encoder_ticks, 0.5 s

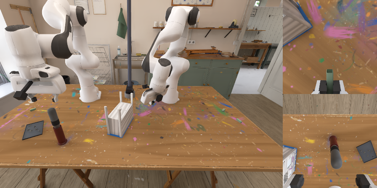R joints 4 2 0 121 0 58 5, 607 -315 303, 0 0 -100, 0 -100 0, 80. L joints 45 -11 -19 161 16 35 -125, 368 180 156, -16 -17 -97, -68 74 -2, 8. Camera 1107 109 591, -89 0 -45, -1 100 1
2098,2068,2050,3421,2048,2703,2100,80,2562,1919,1830,3880,2235,2444,629,8

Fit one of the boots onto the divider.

2098,2068,2050,3422,2048,2702,2100,80,2432,1738,2025,3936,1961,2451,1010,0
